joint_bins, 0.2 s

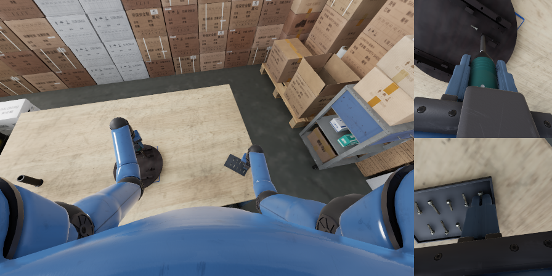R joints 8 8 60 1 -69 -156, 440 -262 15, -2 1 -100, -52 -85 0, 2. L joints 22 19 74 0 -93 9, 517 391 172, 0 0 -100, 50 -86 0, 36. Torso joints 844. Base. Camera 97 -1 993, 50 -1 -87, -2 -100 0

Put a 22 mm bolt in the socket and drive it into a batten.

128 125 137 128 122 129 0 128 128 126 128 130 128 72 128 128 128 128
